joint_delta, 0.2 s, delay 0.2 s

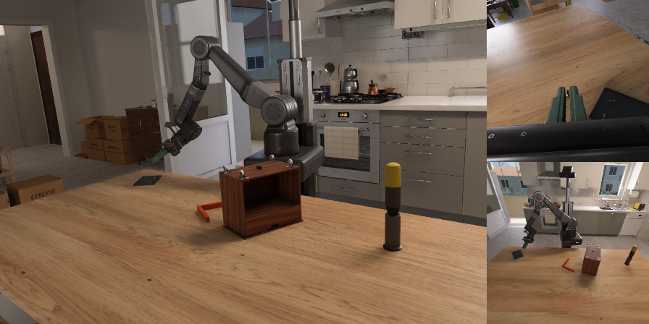R joints 93 57 87 92 54 46, 209 -547 124, 78 -42 -47, -51 -86 -7, 6. Torso joints 495. Base. Camera 1608 633 503, -86 -45 -23, -45 89 -7

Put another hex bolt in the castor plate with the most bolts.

R476456510336573558496 B500500500
